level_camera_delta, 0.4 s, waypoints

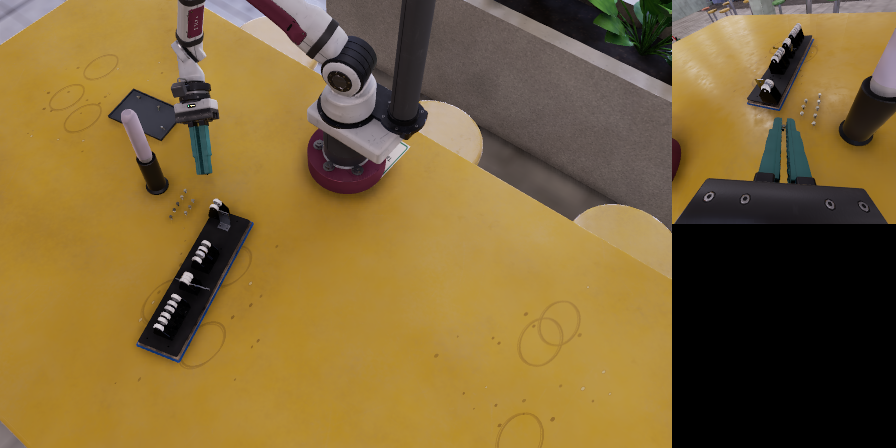R -270 1063 779, 12 55 -82, -96 28 4, 6. Camera 1875, 0 85 52, 100 0 0

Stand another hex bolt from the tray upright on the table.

R487508473473527530494
